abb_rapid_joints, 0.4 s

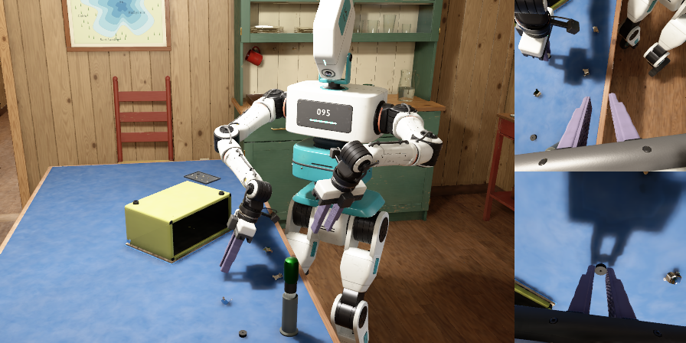R joints 77 7 -98 62 59 -82 112, 599 -100 36, 28 -29 -92, 77 64 3, 20. L joints 87 31 -77 54 108 -100 83, 554 190 222, -21 -39 -90, -84 54 -4, 31. Torso joints 360. Base. Camera 1767 703 829, -81 -48 -33, -51 86 1
T_ROB_R: MoveAbsJ [76.7,6.9,-97.9,61.7,59.3,-81.6,111.8], vmax, fine, tool0;
T_ROB_R: g_MoveTo 20.1;
T_ROB_L: MoveAbsJ [87.4,31.1,-77.4,54.2,108.1,-99.9,82.9], vmax, fine, tool0;
T_ROB_L: g_MoveTo 31.3;
Set_torso [360.0];
Set_base [0.0,0.0,0.0];

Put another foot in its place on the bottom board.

T_ROB_R: MoveAbsJ [76.9,25.4,-86.9,84.0,67.5,-78.2,123.4], vmax, fine, tool0;
T_ROB_R: g_MoveTo 14.2;
T_ROB_L: MoveAbsJ [78.5,29.7,-68.4,58.3,118.6,-96.4,73.2], vmax, fine, tool0;
Set_torso [363.2];
